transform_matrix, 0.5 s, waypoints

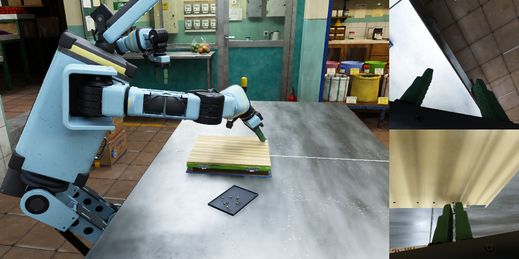R 716 -126 67, 53 -6 -84, 12 99 0, 6. L 399 302 267, 0 0 -100, -28 96 0, 66. Base. Camera 37 -1216 563, 31 89 -34, 94 -34 -3
right matrix: -0.839 0.117 0.532 0.716 0.100 0.993 -0.061 -0.126 -0.536 0.002 -0.844 0.067; gripper: 0.006
left matrix: -0.961 -0.278 -0.001 0.399 -0.278 0.961 0.005 0.302 -0.001 0.005 -1.000 0.267; gripper: 0.066
base: 0.000 0.000 0.000

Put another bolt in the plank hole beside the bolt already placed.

right matrix: -0.840 0.120 0.530 0.715 0.104 0.993 -0.060 -0.126 -0.533 0.005 -0.846 0.063; gripper: 0.000
left matrix: -0.961 -0.278 -0.001 0.398 -0.278 0.961 0.005 0.302 0.000 0.005 -1.000 0.267
